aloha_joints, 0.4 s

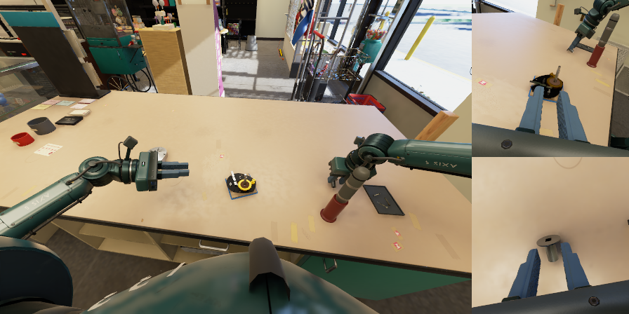R joints 99 51 -123 95 -102 51 53, 531 -293 36, 29 -1 -96, -3 -100 0, 28. L joints -4 62 -9 113 -53 43 -73, 423 209 136, 40 -88 -26, -91 -42 0, 19. Torso joints 335. Base. Camera 111 11 507, 72 10 -69, 14 -99 0
[-0.069, 1.076, -0.149, 1.974, -0.932, 0.753, -1.273, 0.17, 1.721, 0.882, -2.154, 1.665, -1.775, 0.898, 0.916, 0.26, 0.335, 0.000, 0.000, 0.000]

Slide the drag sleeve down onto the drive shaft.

[-0.070, 1.077, -0.149, 1.974, -0.932, 0.753, -1.273, 0.17, 1.682, 0.858, -2.152, 1.626, -1.786, 0.869, 0.915, 0.26, 0.335, 0.000, 0.000, 0.000]
